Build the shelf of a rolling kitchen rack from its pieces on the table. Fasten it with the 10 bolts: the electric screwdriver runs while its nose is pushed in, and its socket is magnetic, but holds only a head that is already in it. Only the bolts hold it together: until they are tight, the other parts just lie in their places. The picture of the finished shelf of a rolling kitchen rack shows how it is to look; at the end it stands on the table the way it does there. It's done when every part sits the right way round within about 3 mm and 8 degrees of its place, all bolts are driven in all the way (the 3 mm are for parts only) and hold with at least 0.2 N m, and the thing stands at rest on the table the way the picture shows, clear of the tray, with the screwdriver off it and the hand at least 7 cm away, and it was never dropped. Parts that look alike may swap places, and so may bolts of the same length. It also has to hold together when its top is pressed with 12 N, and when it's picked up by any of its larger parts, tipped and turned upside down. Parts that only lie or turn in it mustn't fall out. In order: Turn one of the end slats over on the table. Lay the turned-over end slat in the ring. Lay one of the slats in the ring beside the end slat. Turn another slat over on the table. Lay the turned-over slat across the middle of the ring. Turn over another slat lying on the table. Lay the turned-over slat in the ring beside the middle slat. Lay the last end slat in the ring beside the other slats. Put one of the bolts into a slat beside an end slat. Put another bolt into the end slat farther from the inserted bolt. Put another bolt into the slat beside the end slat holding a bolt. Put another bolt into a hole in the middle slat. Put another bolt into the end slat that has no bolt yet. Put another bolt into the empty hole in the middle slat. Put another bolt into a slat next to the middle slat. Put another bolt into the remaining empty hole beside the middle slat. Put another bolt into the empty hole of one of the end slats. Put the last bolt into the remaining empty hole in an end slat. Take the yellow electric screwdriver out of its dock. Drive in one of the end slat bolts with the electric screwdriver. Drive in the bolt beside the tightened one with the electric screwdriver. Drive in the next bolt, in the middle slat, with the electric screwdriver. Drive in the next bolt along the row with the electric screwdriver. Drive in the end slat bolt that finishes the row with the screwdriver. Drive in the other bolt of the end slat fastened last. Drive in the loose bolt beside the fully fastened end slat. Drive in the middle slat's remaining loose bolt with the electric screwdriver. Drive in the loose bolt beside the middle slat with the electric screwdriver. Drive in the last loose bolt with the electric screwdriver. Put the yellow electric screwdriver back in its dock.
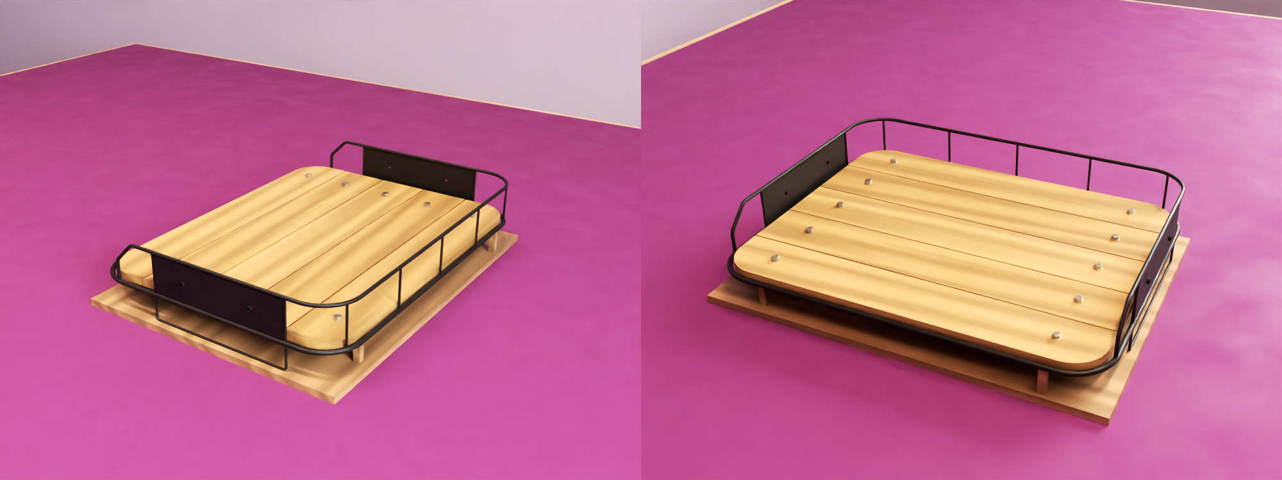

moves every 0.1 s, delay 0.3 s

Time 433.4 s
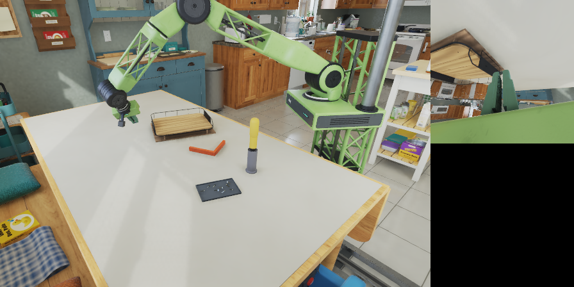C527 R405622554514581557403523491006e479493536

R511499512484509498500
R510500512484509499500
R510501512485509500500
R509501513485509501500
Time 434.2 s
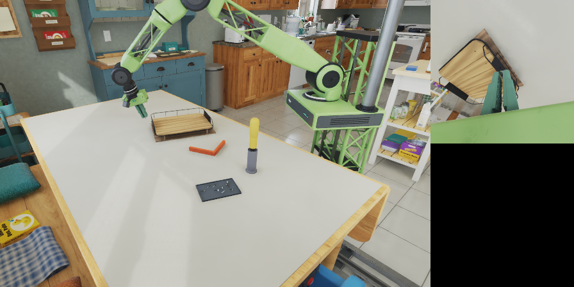C527 R414623564527595514404527504006e480484559

R509501517488511507500
R508501518489511507500
R507502518490512508500
R507503518492513509500
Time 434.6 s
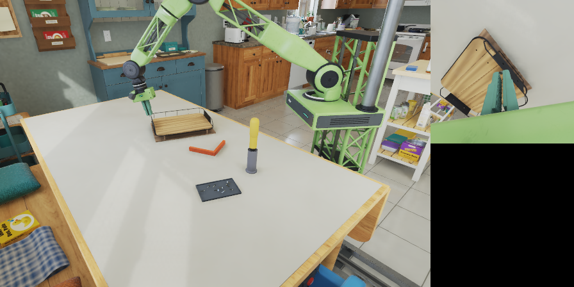C527 R418623570519598491403520514006e484478572

R508504518493513509500
R508504519495513509500
R507505521496514509500
R507506520498514509500
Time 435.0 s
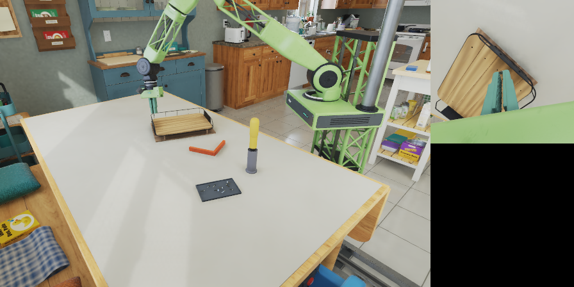C527 R421625579502596474406510532006e489471587

R506511517499511507500
R505515512500507504500
R502515506500504502500
R500512501
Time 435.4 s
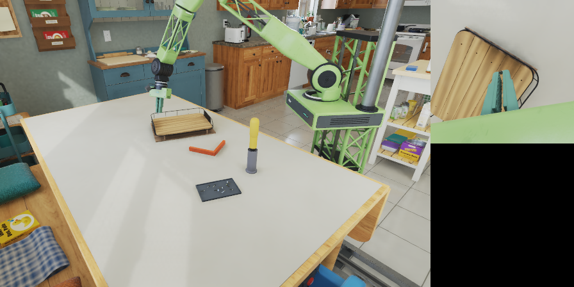C527 R424627586485595471412501548006e492468594

R499507500
R499504500
hold
hold
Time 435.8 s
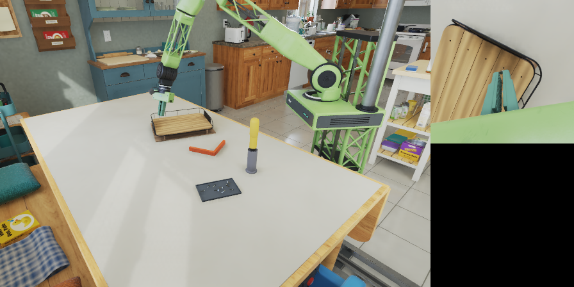C527 R424633589481594471415499552006e490471597

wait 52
R500501500
R499503500
R499505499
R499507498
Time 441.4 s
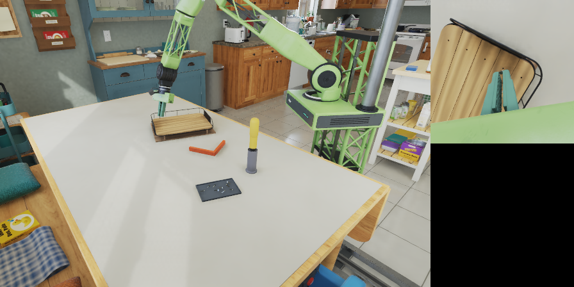C527 R424633589481594471415499552006e490472597

R499507498
R499507499
R500505500
R500503501
